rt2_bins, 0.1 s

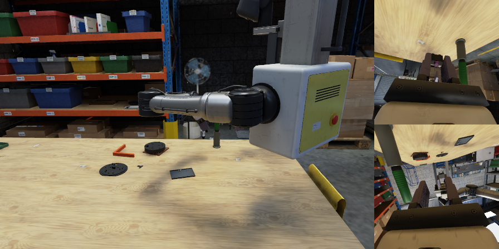R 433 -169 166, 38 82 -43, -91 42 0, 38. L 502 2 181, -17 -39 -91, 91 -41 0, 25. Base. Camera -418 776 583, 77 -56 -31, -59 -81 -3

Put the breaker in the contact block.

0 128 128 128 128 128 128 153 128 128 128 128 128 128 254 131 125 126
